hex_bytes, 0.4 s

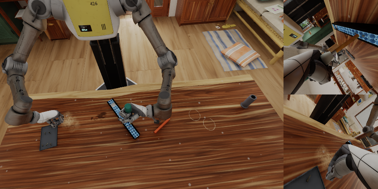R -525 837 356, 12 97 -21, 70 7 71, 0, tips 19 44 122, 20 56 123, 7 47 72, -11 45 64. L -129 680 299, -77 4 -64, 64 -4 -77, 0, tips 22 -63 116, 21 -40 74, 6 -39 74, -10 -36 67. Base. Camera 869, -2 83 56, 100 2 0

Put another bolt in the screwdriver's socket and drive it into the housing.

79790679F7D35F9807FFF800800800800800800800800800800800800800800800800800800FFF800800800800800800800800800800800800800800800
